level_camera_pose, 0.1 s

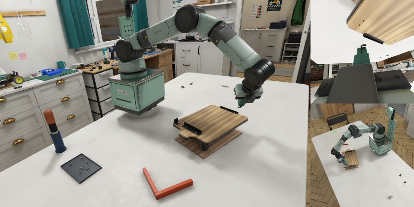R 360 377 778, 6 79 61, -100 0 9, 1. Camera 517, -3 41 91, 100 8 0
R590594444506579561400500509001

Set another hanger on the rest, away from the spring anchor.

R587593441516573567403500523000
